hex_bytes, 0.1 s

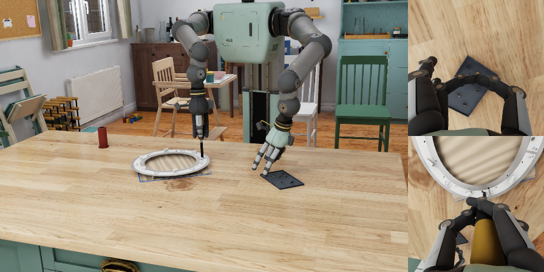R -31 494 1690, 3 100 -9, 5 9 99, 21, tips 0 -3 144, 23 -8 141, 0 36 147, -23 -9 141. L 225 569 1552, -21 95 23, 64 -5 76, 0, tips 0 10 128, 23 -78 145, 0 -5 130, -23 -78 145. Base. Camera 622, -1 28 96, 100 4 0

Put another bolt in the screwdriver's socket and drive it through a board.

7DE8697A78787A0775F378008008008008008008008008008008008008F48248657D38C284AFFF800800800800800800800800800800800800800800800
